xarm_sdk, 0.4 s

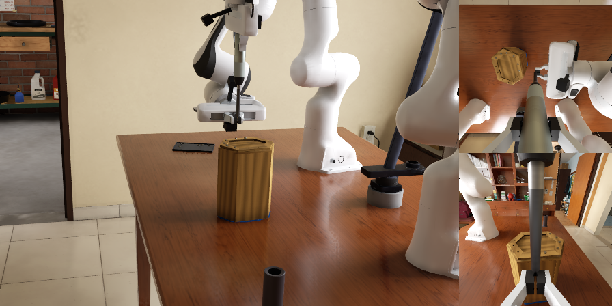R 425 -117 233, 0 99 -10, 100 0 0, 3. L 426 -105 442, 1 -1 -100, 0 -100 1, 31. Camera 860 1435 626, -25 -92 -29, -97 25 3
right.set_servo_cartesian([424.6, -116.9, 232.9, 177.3, -84.3, 92.5])
right.set_gripper_position(27)
left.set_servo_cartesian([425.8, -105.3, 442.3, 179.7, -0.4, 0.1])
left.set_gripper_position(331)

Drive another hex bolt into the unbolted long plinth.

right.set_servo_cartesian([424.0, -116.6, 231.7, 177.6, -84.5, 92.3])
right.set_gripper_position(51)
left.set_servo_cartesian([425.2, -104.9, 439.5, 179.9, -0.4, 0.1])
left.set_gripper_position(229)
